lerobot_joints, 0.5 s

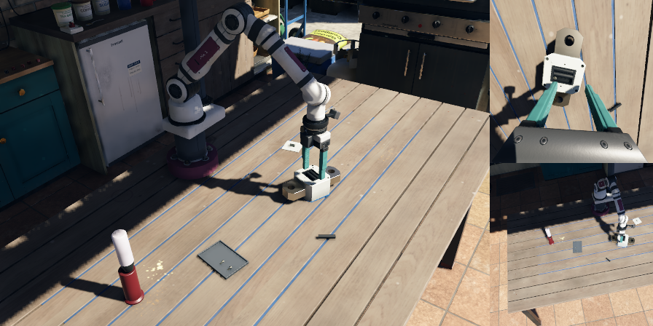R joints -9 37 98 -12 53 101, 417 75 95, 0 2 -100, 96 -29 -1, 56. Camera 943 -900 860, -52 65 -56, 80 60 -4
{"j1.pos": -9.4, "j2.pos": 36.6, "j3.pos": 97.8, "j4.pos": -12.1, "j5.pos": 53.3, "j6.pos": 100.8, "grip.pos": 70}

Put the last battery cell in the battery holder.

{"j1.pos": -0.3, "j2.pos": 44.5, "j3.pos": 83.3, "j4.pos": -11.2, "j5.pos": 62.4, "j6.pos": 68.0, "grip.pos": 75}
